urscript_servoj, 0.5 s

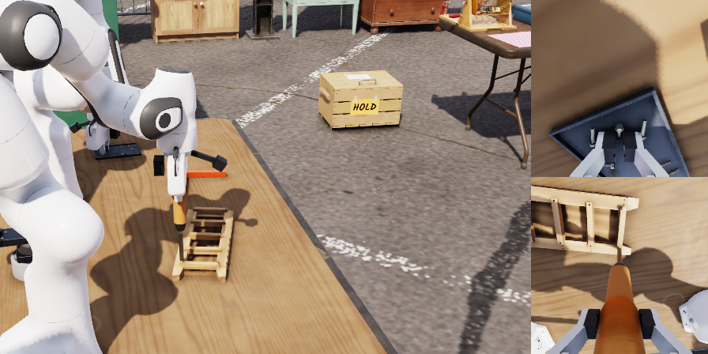R joints 28 -21 16 158 8 42 49, 335 -101 223, 0 0 -100, -21 -98 0, 34. L joints -61 18 1 163 10 0 -95, 216 665 15, 0 0 -100, 43 90 0, 7. Camera 111 -1511 940, 26 86 -43, 96 -28 2
servoj([0.4905, -0.3586, 0.2838, 2.7512, 0.1371, 0.7392, 0.8634]) # right
rq_move(145) # right
servoj([-1.0708, 0.3166, 0.0166, 2.8375, 0.1700, -0.0020, -1.6635]) # left
rq_move(231) # left

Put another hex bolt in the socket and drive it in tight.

servoj([0.4917, -0.3526, 0.2838, 2.7624, 0.1406, 0.7192, 0.8606]) # right
rq_move(255) # right
servoj([-1.0687, 0.3162, 0.0148, 2.8375, 0.1699, -0.0014, -1.6630]) # left
rq_move(227) # left
